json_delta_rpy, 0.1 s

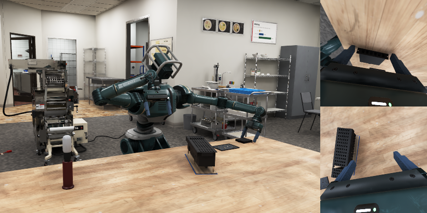R 428 -384 265, 46 -17 -87, -34 -94 0, 110. L 513 404 17, -14 -46 -87, 96 -28 -1, 103. Base. Camera 1445 -1393 502, -70 70 -14, 70 71 2

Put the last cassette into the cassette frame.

{"left": {"position": {"x": -0.2, "y": -0.1, "z": -0.8}, "grip": 0.73}}
